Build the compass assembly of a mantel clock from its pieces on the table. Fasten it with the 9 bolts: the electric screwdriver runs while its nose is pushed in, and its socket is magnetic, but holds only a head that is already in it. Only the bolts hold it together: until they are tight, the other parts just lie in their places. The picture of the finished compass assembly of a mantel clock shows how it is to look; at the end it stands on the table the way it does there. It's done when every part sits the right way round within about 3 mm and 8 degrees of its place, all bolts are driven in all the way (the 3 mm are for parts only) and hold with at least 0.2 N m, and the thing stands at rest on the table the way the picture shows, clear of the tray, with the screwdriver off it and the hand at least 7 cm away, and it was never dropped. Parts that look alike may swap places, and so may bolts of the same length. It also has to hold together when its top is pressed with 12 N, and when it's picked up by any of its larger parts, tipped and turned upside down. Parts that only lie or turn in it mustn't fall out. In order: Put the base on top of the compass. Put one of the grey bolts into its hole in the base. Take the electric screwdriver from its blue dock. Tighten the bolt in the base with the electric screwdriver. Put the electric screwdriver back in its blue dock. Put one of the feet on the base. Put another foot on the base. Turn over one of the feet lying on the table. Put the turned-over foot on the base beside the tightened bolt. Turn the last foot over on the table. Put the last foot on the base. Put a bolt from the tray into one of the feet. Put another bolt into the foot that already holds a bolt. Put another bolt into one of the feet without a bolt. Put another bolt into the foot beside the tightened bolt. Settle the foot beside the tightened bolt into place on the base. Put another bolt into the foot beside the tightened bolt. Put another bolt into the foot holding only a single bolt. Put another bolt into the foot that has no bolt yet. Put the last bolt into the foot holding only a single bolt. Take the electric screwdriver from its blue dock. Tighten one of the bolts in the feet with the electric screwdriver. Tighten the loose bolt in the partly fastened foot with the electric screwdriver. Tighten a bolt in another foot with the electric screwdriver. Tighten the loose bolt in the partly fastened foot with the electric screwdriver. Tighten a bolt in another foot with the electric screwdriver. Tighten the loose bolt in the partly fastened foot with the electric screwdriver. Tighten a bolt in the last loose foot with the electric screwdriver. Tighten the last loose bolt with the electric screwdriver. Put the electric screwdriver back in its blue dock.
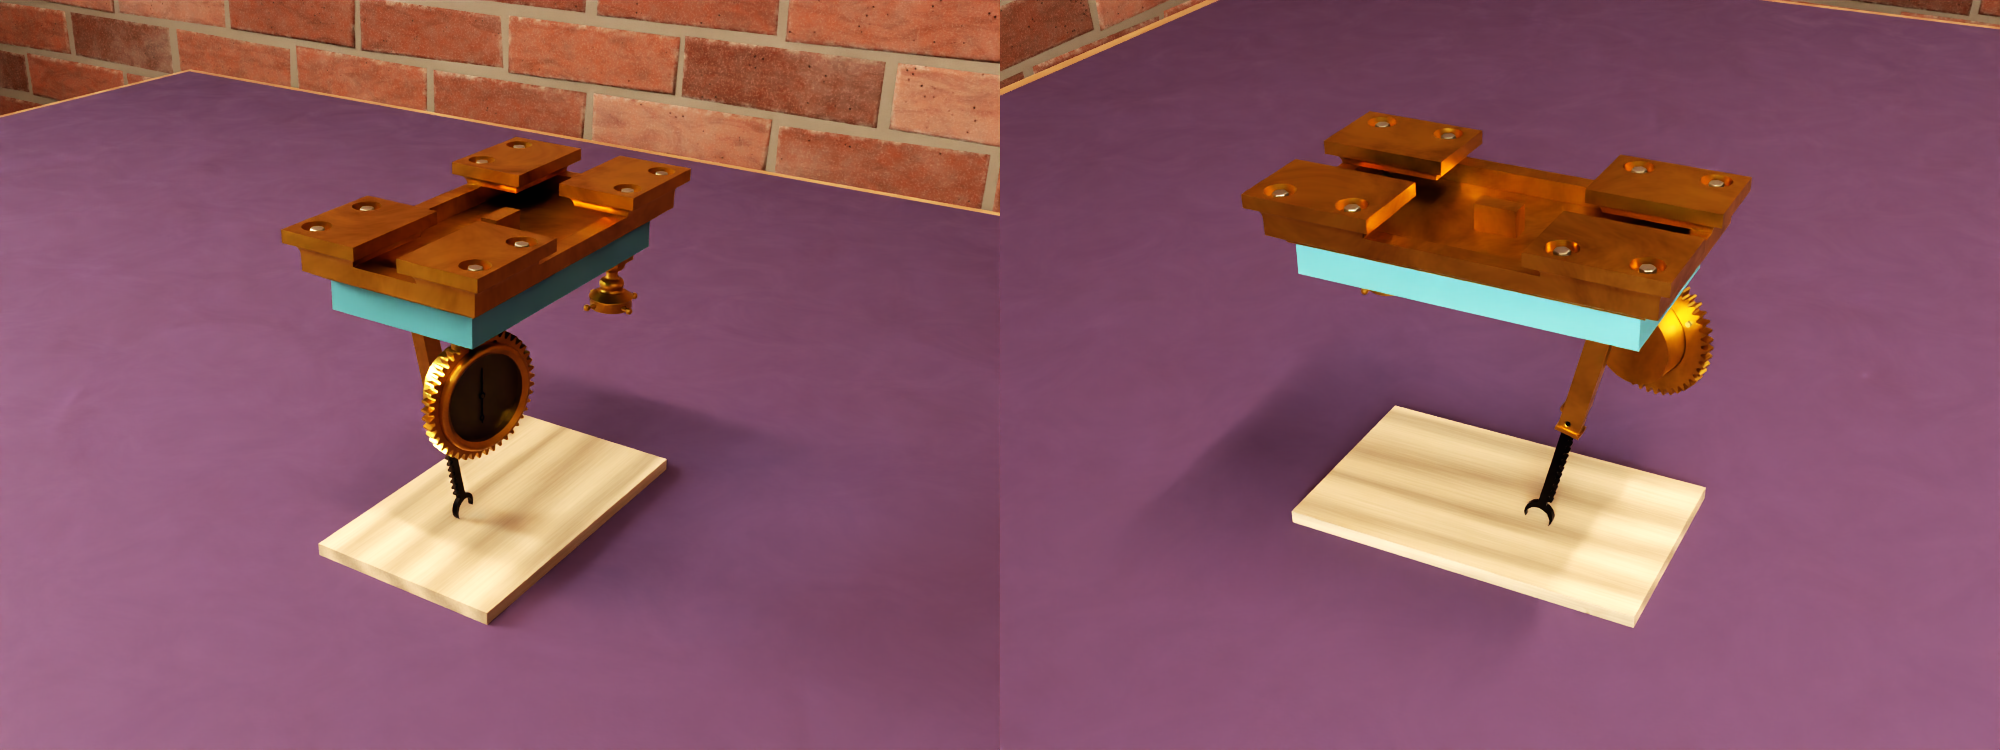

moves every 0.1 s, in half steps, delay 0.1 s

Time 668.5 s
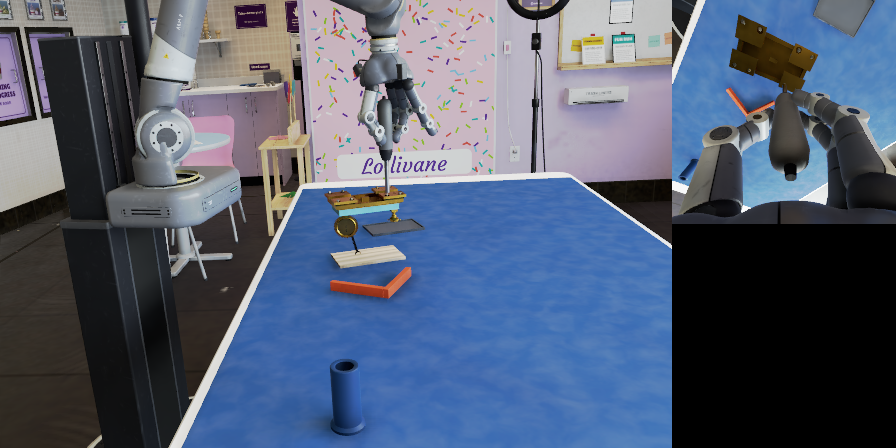C517 R525553589501600501583498556019t500480676i530518678m500522678r470603673e431452592

R501506498
R499506497
R500508500
R500506500
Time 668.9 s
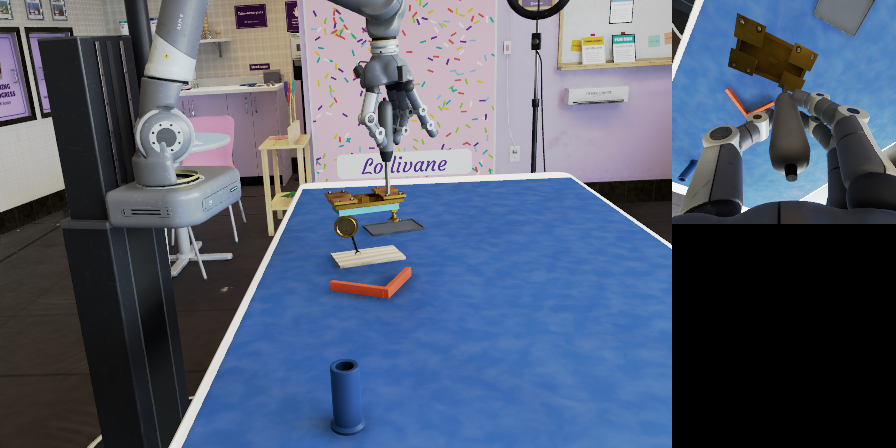C517 R525553589501600501583498556019t500480676i530518678m500522678r470603673e431452592

R500506500
hold
R500506500m500479491
hold
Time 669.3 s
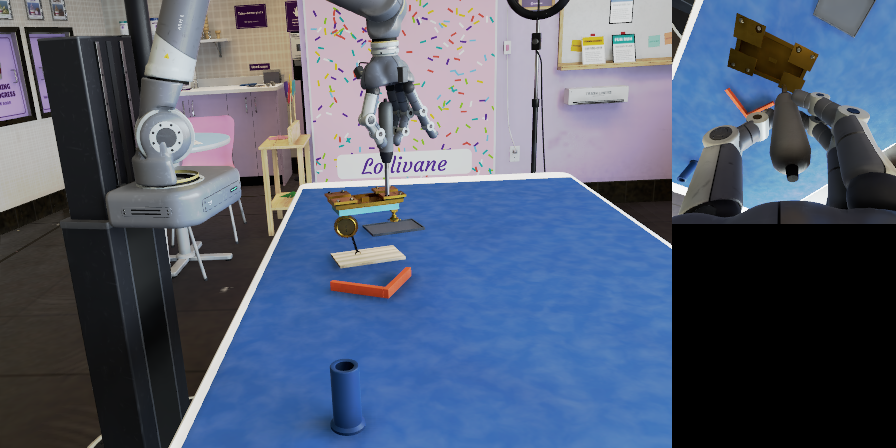C517 R525554589501600501583498556019t500480676i530518678m500522678r470603673e431452592

R498504499
hold
R500506500i500483493
R501506498
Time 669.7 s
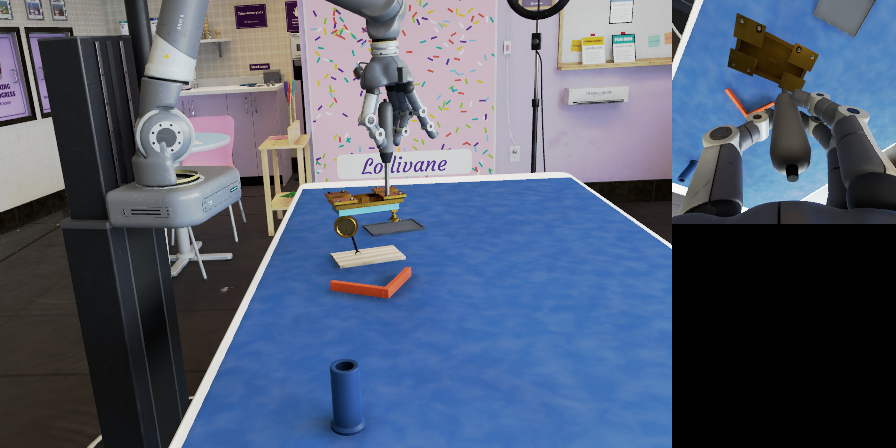C517 R525554589501600501583498556019t500480676i530518678m500522678r470603673e431452592

hold
R498506499
hold
hold
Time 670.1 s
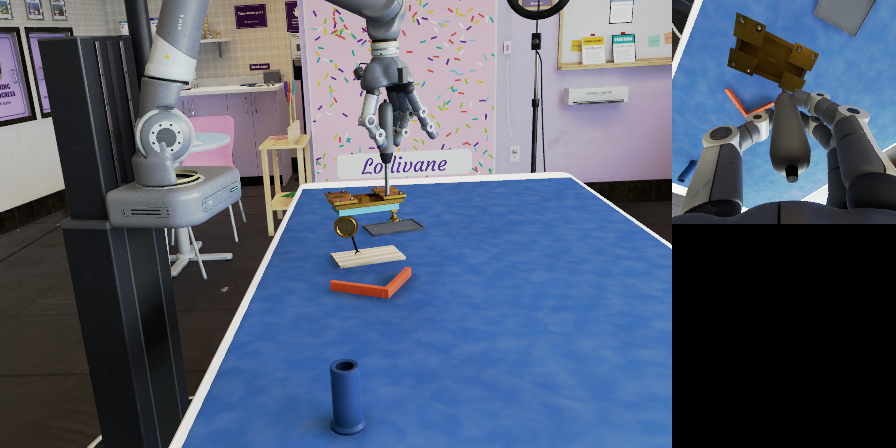C517 R525554589501600501583498556019t500480676i530518678m500522678r470603673e431452592

R500506500
Rt500522491
R500506500
hold
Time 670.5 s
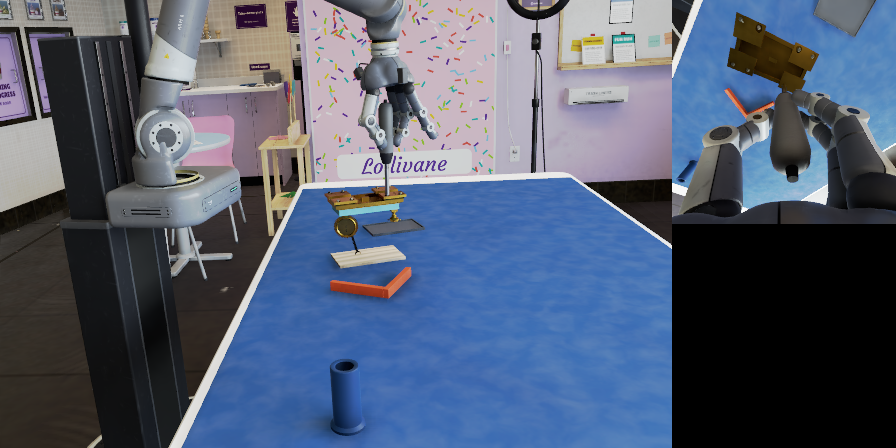C517 R525554589501600501583498556019t500480676i530518678m500522678r470603673e431452592

hold
R500504500
hold
hold
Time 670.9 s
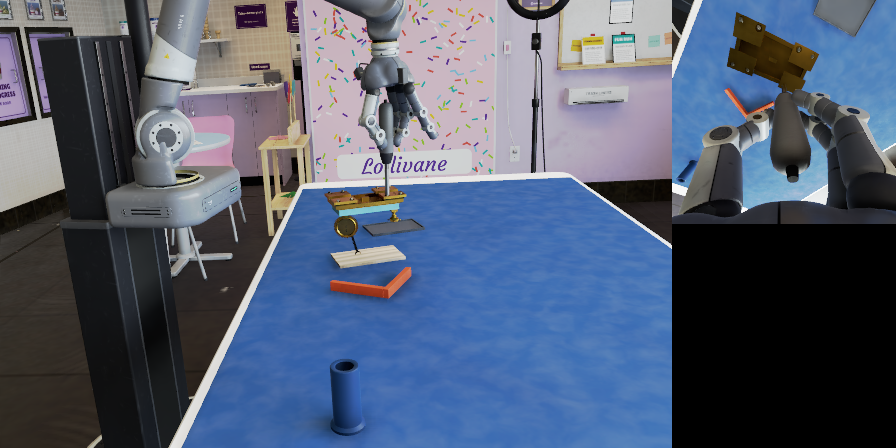C517 R525554589501600501583498556019t500480676i530518678m500522678r470603673e431452592

R500506500
Rm500478491
R500506500
R501506498
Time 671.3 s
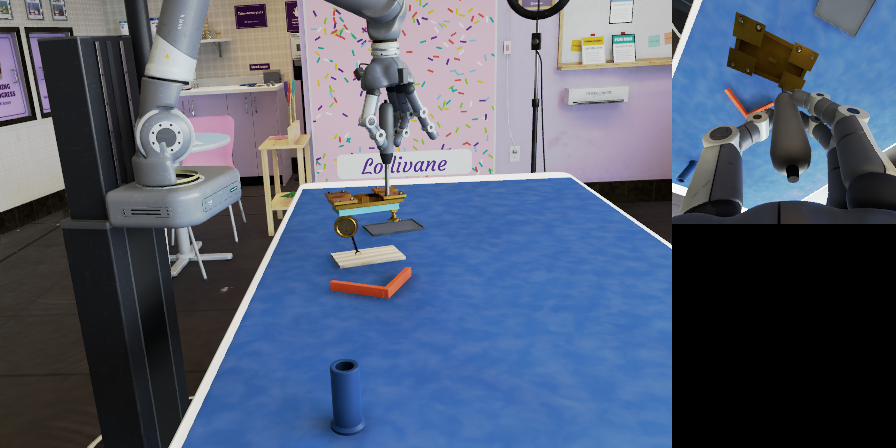C517 R525554589501600501583498556019t500480676i530518678m500522678r470603673e432452592

hold
R498508499
hold
hold
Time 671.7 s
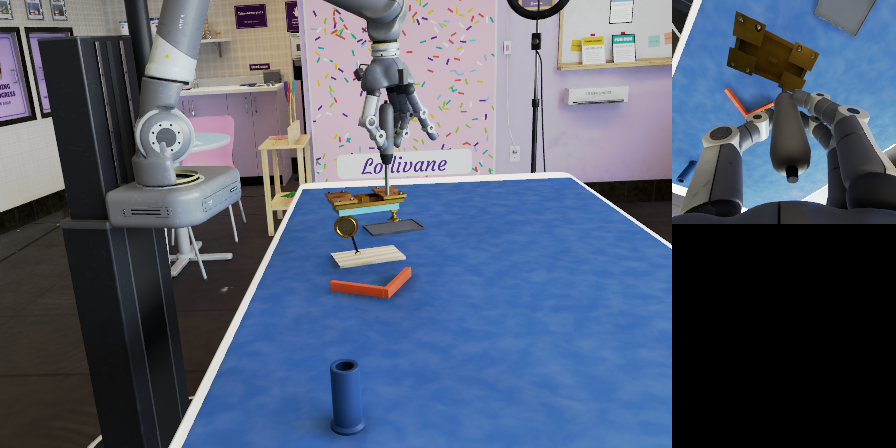C517 R525555589501600501583498556019t500480676i530518678m500522678r470603673e432452592

hold
hold
R500508500
hold
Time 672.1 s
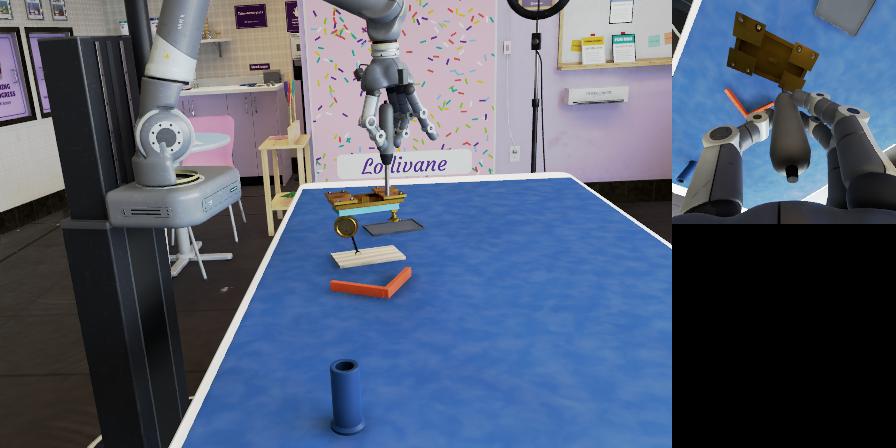C517 R525555589501600501583498556019t500480676i530518678m500522678r470603673e432452592

hold
hold
hold
hold
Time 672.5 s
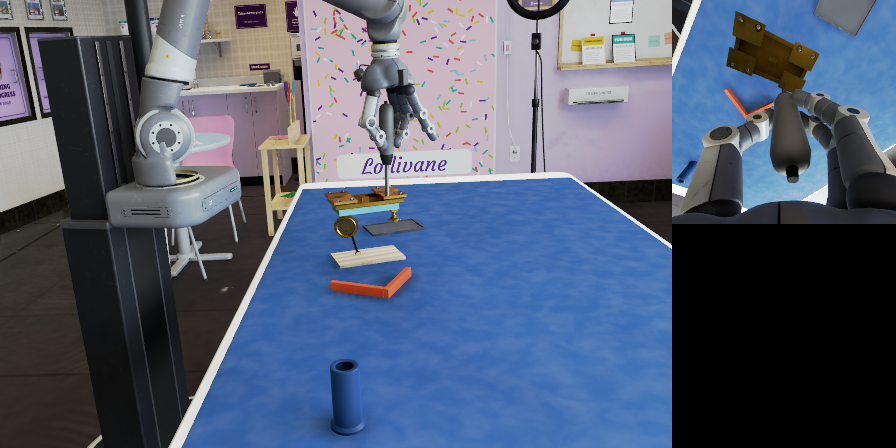C517 R525555589501600501583498556019t500480676i530518678m500522678r470603673e432452592

R498508499
hold
hold
hold
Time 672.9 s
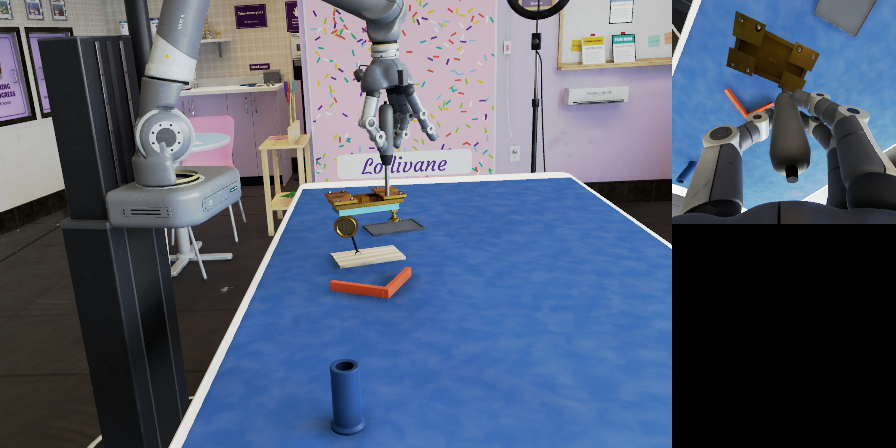C517 R525555589501600501583498556019t500480676i530518678m500522678r470603673e432452592

R498508499
hold
R500508500
hold
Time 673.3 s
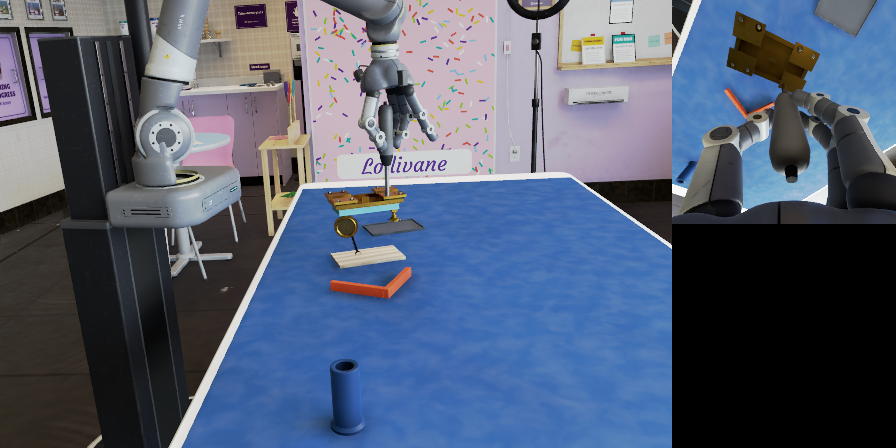C517 R525555589501600501583498556019t500480676i530518678m500522678r470603673e432452592

R500508500
hold
R500510500
hold
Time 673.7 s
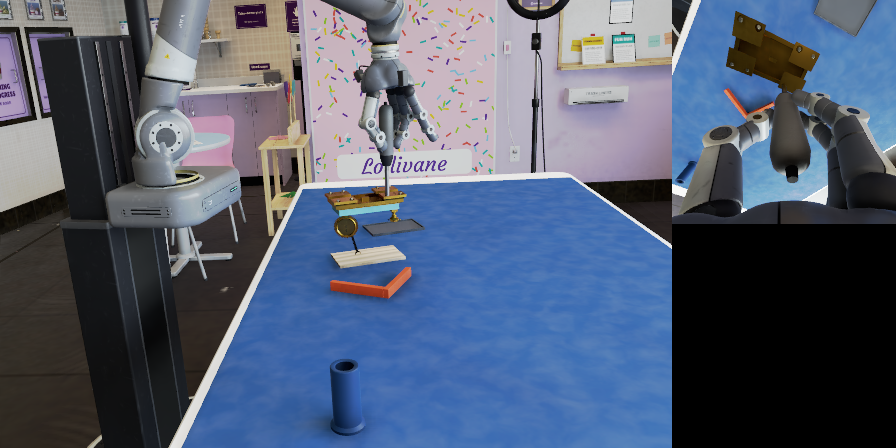C517 R525556589501600501583498556019t500480676i530518678m500522678r470603673e432452592

R499508497t500521491
hold
hold
R500508500r500505497
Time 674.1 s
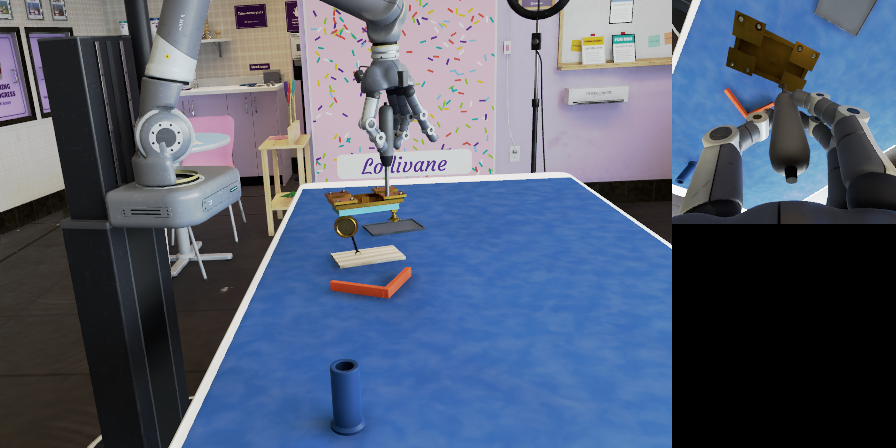C517 R525556588501600502583498556019t500480676i530518678m500522678r470603673e432452592

R500508500500500500500
R498508499
hold
hold
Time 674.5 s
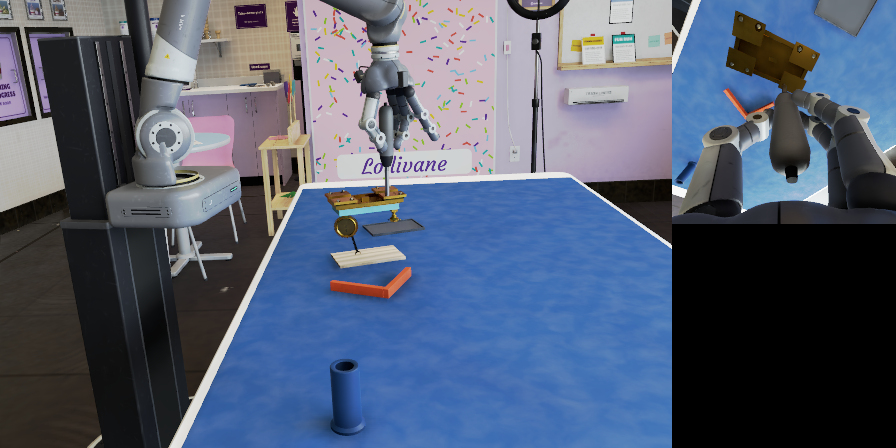C517 R525556589501600502583498556019t500480676i530518678m500522678r470608671e432452592

hold
Ri500485494
hold
R498502499
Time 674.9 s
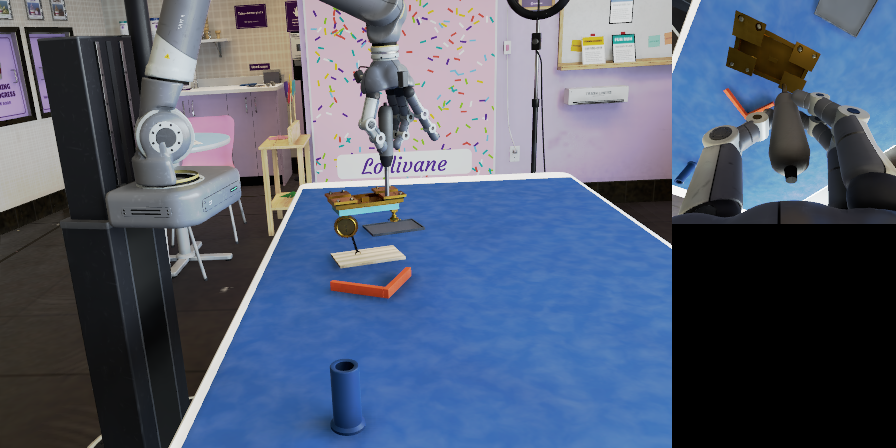C517 R525556589501600502583498556019t500480676i530518677m500522678r470608670e432452592

R498496499
R500488500
R502478501
R514468502
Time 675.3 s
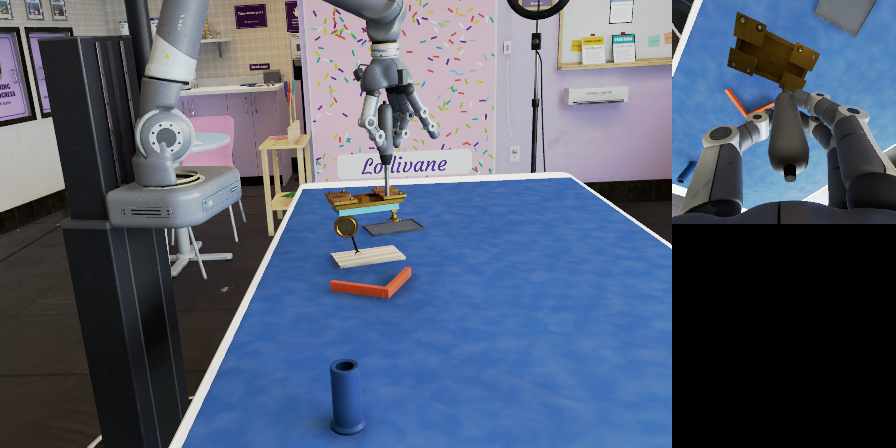C517 R525553589501600502583498556019t500480676i530518678m500522678r470608670e431452592

R530468503
R538478504
R536488504
R522494501
